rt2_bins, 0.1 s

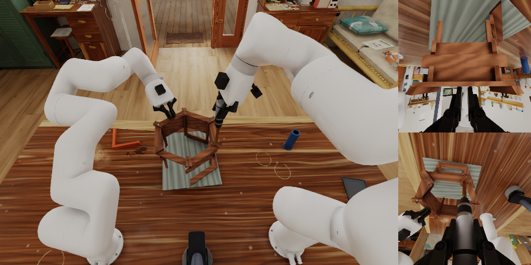R 377 -91 367, -8 34 -94, -98 -21 1, 30. L 533 102 201, -69 -47 -55, 56 -83 1, 11. Camera -84 -3 804, 64 -2 -77, -4 -100 0

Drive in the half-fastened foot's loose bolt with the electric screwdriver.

0 128 128 131 128 129 130 254 128 128 128 128 128 128 223
